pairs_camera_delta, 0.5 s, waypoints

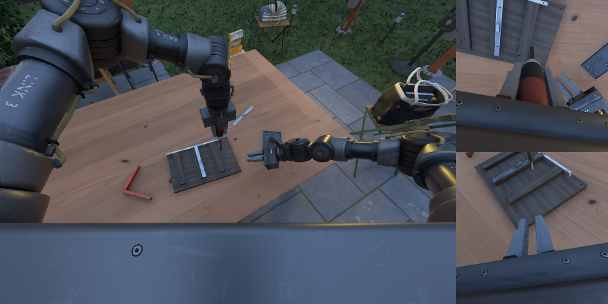R 96 24 760, -83 14 53, 14 -88 45, 13. L -32 -76 661, 0 51 86, 94 -29 17, 32. Base. Head 0 60. Camera 751, 0 -50 -87

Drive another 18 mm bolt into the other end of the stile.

R: position x=+90 y=-50 z=+44 rotation rx=-3.2 ry=+28.7 rz=-20.4 | L: position x=-25 y=-63 z=+61 rotation rx=+0.4 ry=-0.1 rz=-0.3 grip=-21 | base forward=+0 left=+0 turn_left=+0.0 | head pan=+0.1 tilt=-0.1
